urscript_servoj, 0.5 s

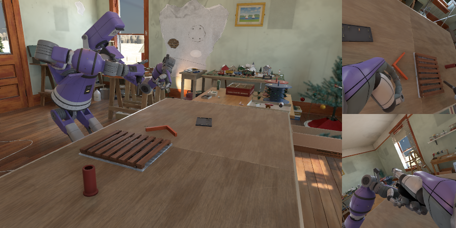R joints 154 52 -127 105 20 26 141, 520 -32 1058, -28 85 -44, 88 42 24, 0, tips 67 95 79, 21 34 77, 5 30 65, -11 29 63. L joints 85 20 -15 91 72 -101 76, 568 53 978, -34 -85 -39, -78 2 63, 0, tips 18 -42 107, 21 -50 108, 7 -44 66, -10 -42 58. Torso joints 320. Base. Camera 1331 -1127 1237, -47 83 -29, 87 50 2
servoj([2.6890, 0.9065, -2.2121, 1.8376, 0.3414, 0.4566, 2.4669]) # right
rq_move(255) # right
set_thumb([0.067, 0.095, 0.079]) # right
set_index([0.021, 0.034, 0.077]) # right
set_middle([0.005, 0.030, 0.065]) # right
set_ring([-0.011, 0.029, 0.063]) # right
servoj([1.4849, 0.3456, -0.2636, 1.5803, 1.2489, -1.7596, 1.3289]) # left
rq_move(255) # left
set_thumb([0.018, -0.042, 0.107]) # left
set_index([0.021, -0.050, 0.108]) # left
set_middle([0.007, -0.044, 0.066]) # left
set_ring([-0.010, -0.042, 0.058]) # left
set_torso([0.320])
set_base([0.000, 0.000, 0.0000])

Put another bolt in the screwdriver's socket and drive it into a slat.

servoj([2.6969, 0.9055, -2.2170, 1.8403, 0.3377, 0.4527, 2.4703]) # right
set_thumb([0.064, 0.096, 0.079]) # right
set_index([0.021, 0.034, 0.073]) # right
set_middle([0.005, 0.032, 0.062]) # right
set_ring([-0.011, 0.031, 0.062]) # right
servoj([1.4852, 0.3459, -0.2638, 1.5802, 1.2497, -1.7607, 1.3283]) # left
set_thumb([0.018, -0.051, 0.101]) # left
set_index([0.021, -0.042, 0.102]) # left
set_middle([0.007, -0.044, 0.067]) # left
set_base([-0.015, -0.016, 0.0699])
